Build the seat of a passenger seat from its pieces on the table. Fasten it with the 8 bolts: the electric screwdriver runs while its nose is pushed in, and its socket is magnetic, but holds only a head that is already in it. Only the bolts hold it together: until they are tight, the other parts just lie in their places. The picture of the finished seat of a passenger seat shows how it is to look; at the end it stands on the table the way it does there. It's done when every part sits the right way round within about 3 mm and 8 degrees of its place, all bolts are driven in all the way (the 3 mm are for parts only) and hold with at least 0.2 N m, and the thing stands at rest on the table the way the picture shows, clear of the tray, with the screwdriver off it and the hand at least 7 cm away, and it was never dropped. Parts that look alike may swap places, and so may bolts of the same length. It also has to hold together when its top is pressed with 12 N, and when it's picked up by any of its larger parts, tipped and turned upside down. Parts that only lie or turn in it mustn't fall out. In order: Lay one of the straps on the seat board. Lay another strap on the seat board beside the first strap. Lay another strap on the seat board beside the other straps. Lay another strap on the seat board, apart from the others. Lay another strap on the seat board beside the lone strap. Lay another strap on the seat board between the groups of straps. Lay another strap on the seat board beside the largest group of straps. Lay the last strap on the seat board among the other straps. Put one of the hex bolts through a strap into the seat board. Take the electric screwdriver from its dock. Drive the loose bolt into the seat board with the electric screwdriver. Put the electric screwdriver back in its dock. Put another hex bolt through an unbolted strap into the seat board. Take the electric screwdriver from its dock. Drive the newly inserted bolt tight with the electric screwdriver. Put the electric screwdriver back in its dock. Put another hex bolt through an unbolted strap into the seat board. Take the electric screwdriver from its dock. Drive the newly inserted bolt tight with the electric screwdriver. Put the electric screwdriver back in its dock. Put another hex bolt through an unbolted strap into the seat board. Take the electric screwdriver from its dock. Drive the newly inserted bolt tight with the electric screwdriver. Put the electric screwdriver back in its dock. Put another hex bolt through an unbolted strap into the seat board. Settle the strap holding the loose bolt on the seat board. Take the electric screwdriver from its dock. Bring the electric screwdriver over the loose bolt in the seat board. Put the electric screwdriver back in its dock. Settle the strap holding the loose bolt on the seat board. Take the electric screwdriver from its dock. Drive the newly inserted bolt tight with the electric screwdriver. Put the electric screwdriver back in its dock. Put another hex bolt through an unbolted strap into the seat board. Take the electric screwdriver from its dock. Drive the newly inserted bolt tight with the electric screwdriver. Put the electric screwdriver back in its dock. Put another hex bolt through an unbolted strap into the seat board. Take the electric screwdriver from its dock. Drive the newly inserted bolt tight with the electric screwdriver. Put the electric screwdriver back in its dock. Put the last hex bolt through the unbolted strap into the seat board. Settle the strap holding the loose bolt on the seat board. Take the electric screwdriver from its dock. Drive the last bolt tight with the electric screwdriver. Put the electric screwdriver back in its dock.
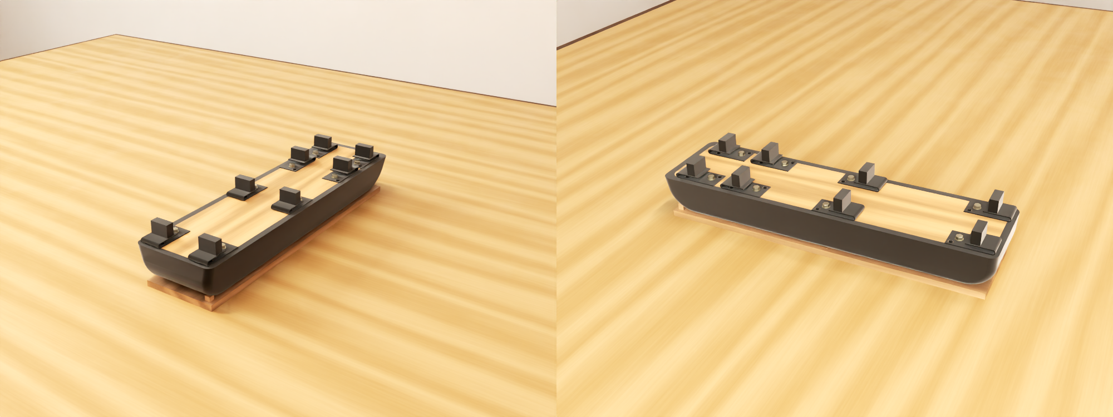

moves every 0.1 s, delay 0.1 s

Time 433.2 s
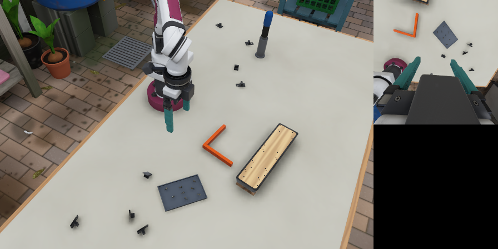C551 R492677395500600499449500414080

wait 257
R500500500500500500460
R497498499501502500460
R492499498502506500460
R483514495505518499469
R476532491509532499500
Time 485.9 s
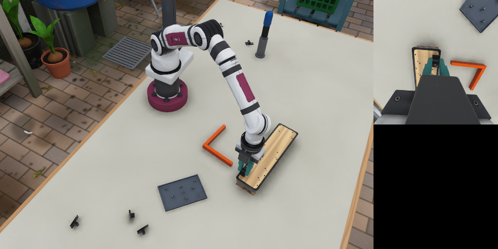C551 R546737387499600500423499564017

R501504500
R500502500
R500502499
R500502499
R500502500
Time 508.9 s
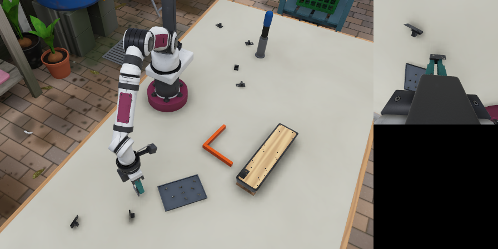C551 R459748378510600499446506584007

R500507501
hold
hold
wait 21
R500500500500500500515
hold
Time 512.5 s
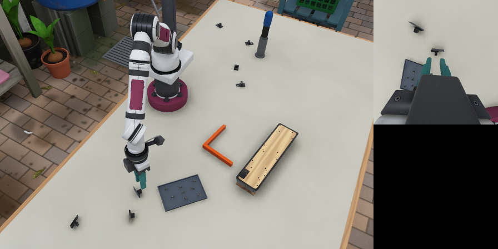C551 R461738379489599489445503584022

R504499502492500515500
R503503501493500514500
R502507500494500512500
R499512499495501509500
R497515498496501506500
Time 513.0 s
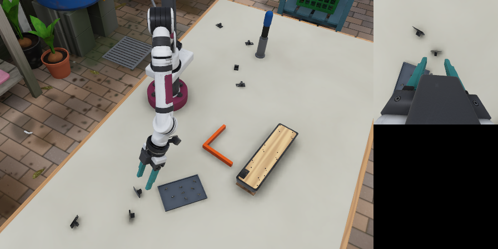C551 R462740380464590477445500584046

R497513498498500503500
R498509499
hold
hold
hold
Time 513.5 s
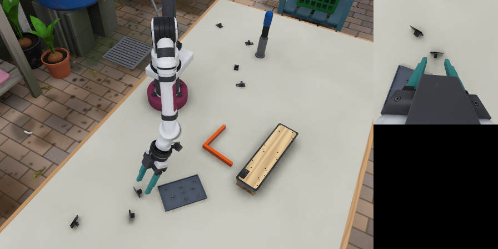C551 R461744379460588474445500584046

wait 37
R499501500500500500497
R498504499500500500508
R498506497
R497508496500501500497
R496509496
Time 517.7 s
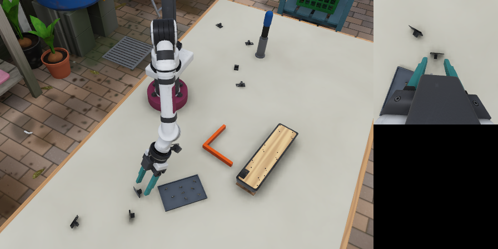C551 R460747378460588475446500584044

R497508497
R498504498
R499502499500500500497
hold
R500500500500500500497
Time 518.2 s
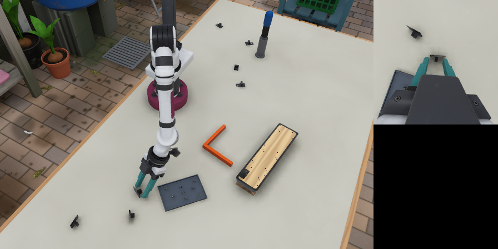C551 R459750377460588475446499584037

hold
R500500500500500500497
hold
R500500500500500500497
hold
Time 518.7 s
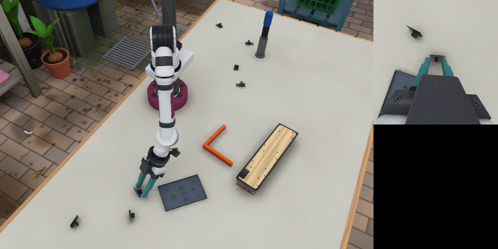C551 R459750377460588475446499584028

R500500500500500500497
hold
R500500500500500500497
hold
R500499500500500500497
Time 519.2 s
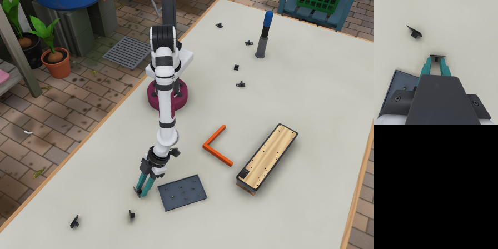C551 R459749377460588475446499584019

hold
R500500500500500500497
hold
R500500500500500500497
hold
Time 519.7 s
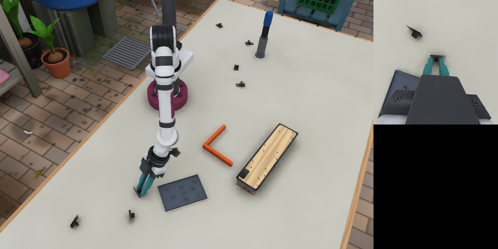C551 R459749377460588475446499584013

R500500500500500500497
hold
R500500500500500500497
hold
hold
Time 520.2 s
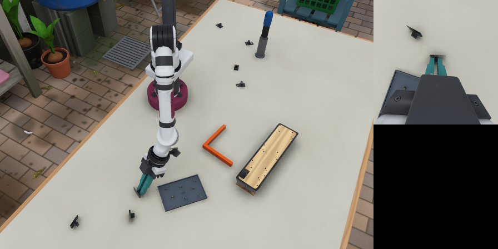C551 R459749377460588475446499584007

hold
hold
R500500500500500500496
hold
hold
R500500500500500500508
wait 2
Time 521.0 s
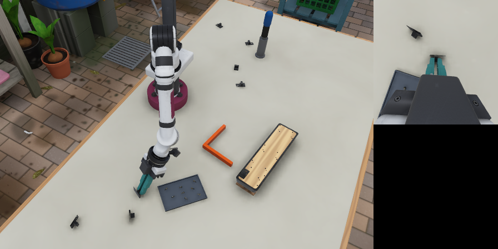C551 R459749377460588475446499584007

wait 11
R500497501
R499492501
R499486500500501499500
R500482499500502496500
R500485499500503492500
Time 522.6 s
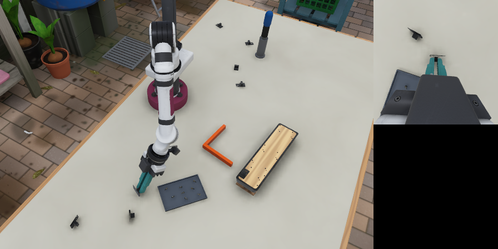C551 R459744377462589476447501585007

R500491500501504489500
R500494500501504487500
R500495499501505486500
R500496499502506486500
R500497499503506485500
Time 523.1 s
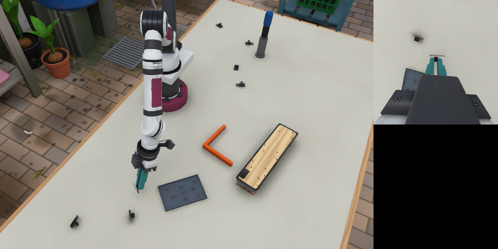C551 R459740377480596479456510589007

R500499500503506482500
R500499501504508478500
R501499500506510474500
R502501499508511471500
R502504498509511470500
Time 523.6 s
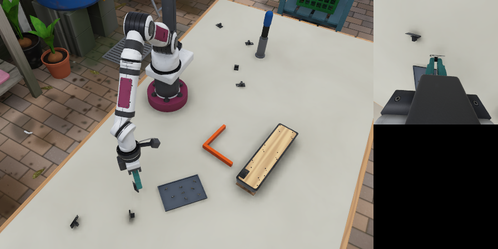C551 R459740377523597489479516597007

R502506499511511470500
R502510499511510473500
R502515499510508477500
R501515500508506483500
R501510501505504490500
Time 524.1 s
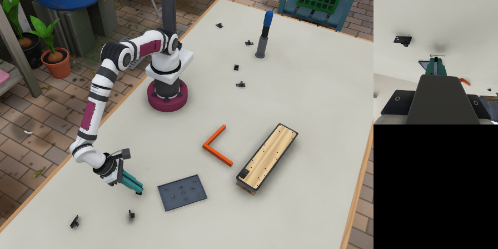C551 R460744376561579498499503600007

R501507501503502495500
R501506501
R499505500
R497504500
R495505499
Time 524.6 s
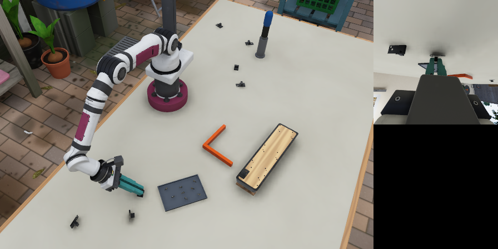C551 R460747377567574499502499600007

R495507499500500502514
R496506499500500502513
hold
hold
hold
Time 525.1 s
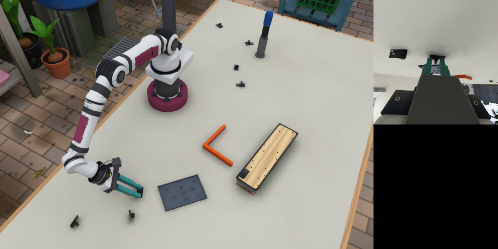C551 R459749376567574500502499600020

R500497500
R501492499
R501486499497498502500
R501480500494493504500
R501482501490486508500
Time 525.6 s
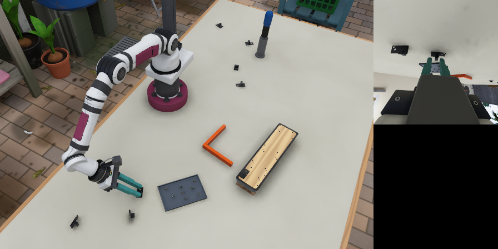C551 R459744376565576499499503600020

R501490501485479512508
R500496501483474514500
R500498500483470516500
R499500500484467517500
R499501500486466517500
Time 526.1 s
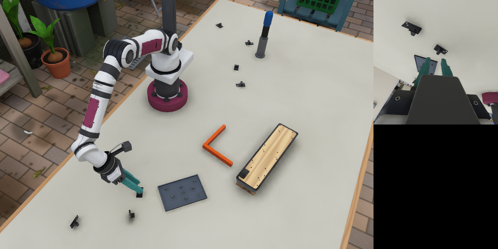C551 R459740376544590500452524584028

R500502500488465517500
R500504501490464517500
R500507501492465517500
R501509501495466516500
R500509500497471514500
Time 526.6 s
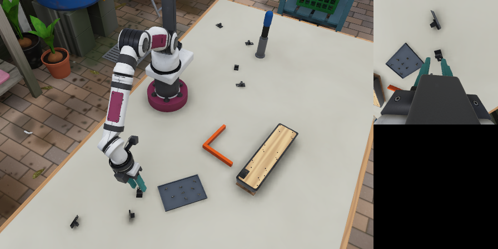C551 R459744376510600500403510523028

R498507499498480510500
R499505500499489506500
R500502500500496503500
R500500500
hold
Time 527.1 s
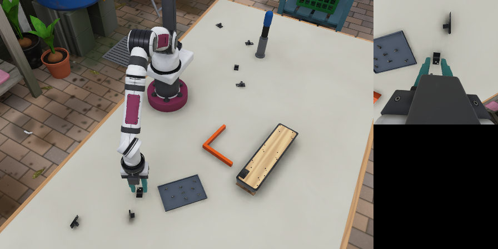C551 R458746376499600499400499503028

hold
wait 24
R500501500
R499503500
R499505500
R499508501
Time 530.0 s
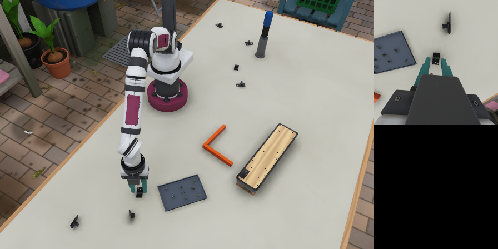C551 R458747376499600499400499503028

R499509501
R500506500
R500503499
hold
hold
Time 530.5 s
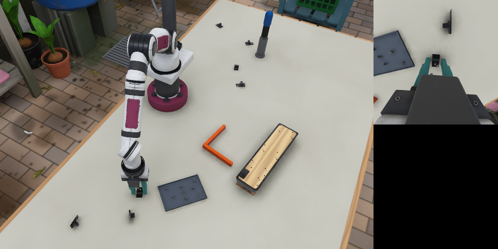C551 R458750376499600499400499503028

R500500500500499500495
hold
hold
R500500500500501500495
hold
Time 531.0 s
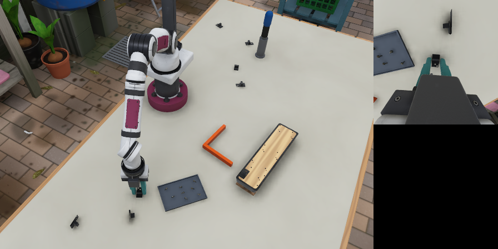C551 R458750376499600499400499503018

R500500500500500500495
hold
R500500500500500500495
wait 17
R500498500
R501494500
R506489500
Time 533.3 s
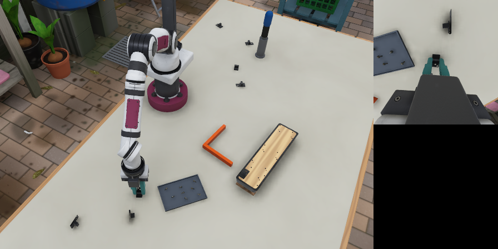C551 R458749376499600499400499503017

R522484500500502500500
R537481501500505500500
R543482502501507499500
R545484503501509499500
R547486503500510499500
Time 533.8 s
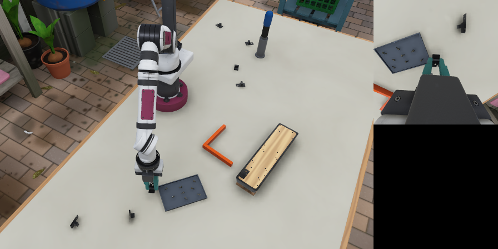C551 R476739377498600500401498513017

R548487502500510499500
R548489502501511499500
R549490501500511499500
R548492502500510499500
R548493503500511499500
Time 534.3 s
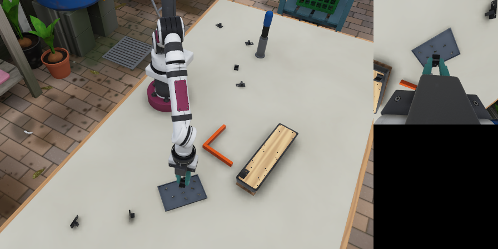C551 R500734377498600500405498530017

R550494502500511499500
R552494501500511499500
R553495501500511499500
R553495501500511498500
R552496502499510498500
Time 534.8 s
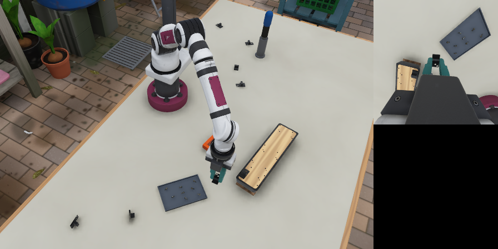C551 R531730378498600501414498551017

R549499502499510499500
R547503502500509499500
R543507501500508499500
R532511500
R520514500499502499500
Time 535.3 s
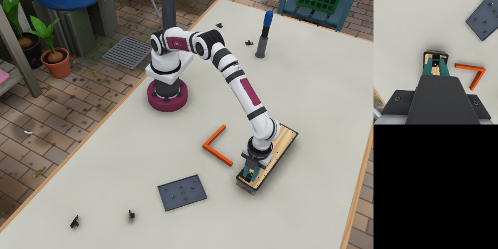C551 R552732379498600501422498563017

R510512499
R504508500500501499500
hold
hold
hold
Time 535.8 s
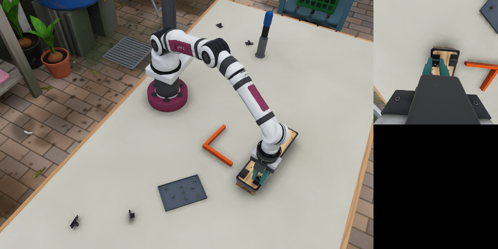C551 R556736379499600500423499564017

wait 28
R500501500
R500503501
R500504501
R501504500
R501504500
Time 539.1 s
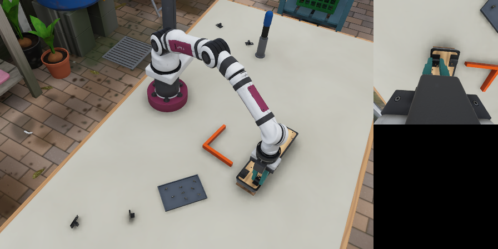C551 R556738379499600500423499564017

R500504500
R500503500
R500502500
R500502500
R500502500
R500502499
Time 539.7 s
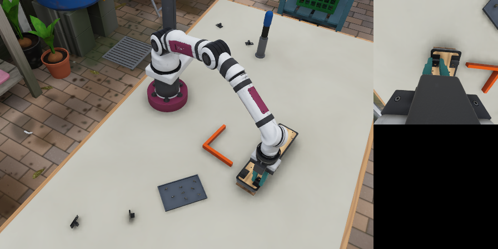C551 R557739379499600500423499564017

hold
hold
R501502500
hold
R501501501
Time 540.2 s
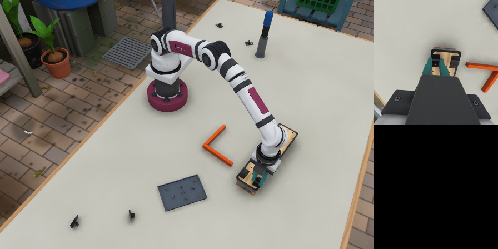C551 R557739379499600500423499564017

R500501501
R499501501
hold
hold
hold
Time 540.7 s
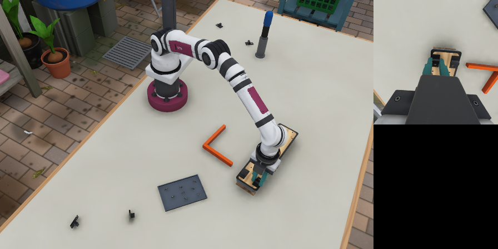C551 R556739379499600500423499564017

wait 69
R499500501
hold
R500500500500500500514
R500500500500500500510
hold
hold
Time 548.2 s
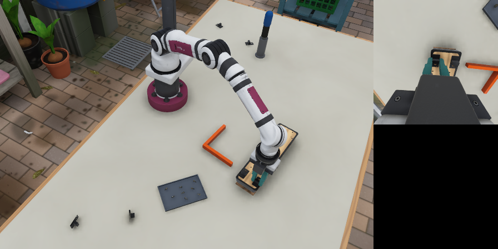C551 R556739379499600500423499564025

R500498500
R500493500
R497487498
R483483494499502501500
R468483491497505502500
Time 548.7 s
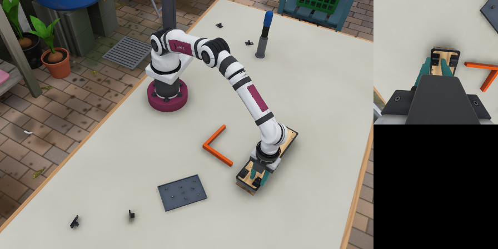C551 R555735379499600500423500564027

R458489490496507504500
R452494489495509505519
R450498489495511506500
R450499489495512506500
R449501488495511507500
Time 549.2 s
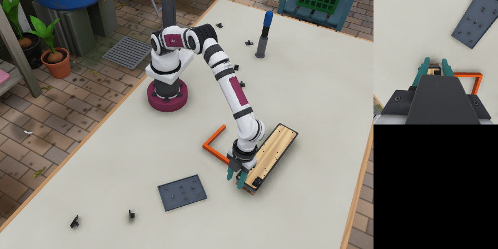C551 R528731373490599491437500577046

R449502488495511507500
R448503489495512508500
R448504489495512508500
R450506488496511508500
R452507488496511508500
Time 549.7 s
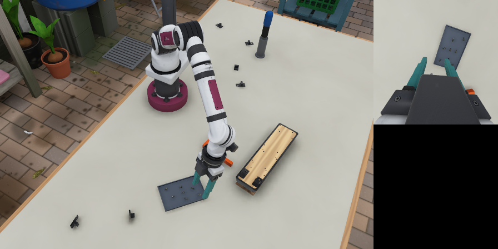C551 R500733367475596487454500589046

R451507486496512509500
R450508486497512509500
R450508486497511508500
R451509488498510508500
R454511489498508507500
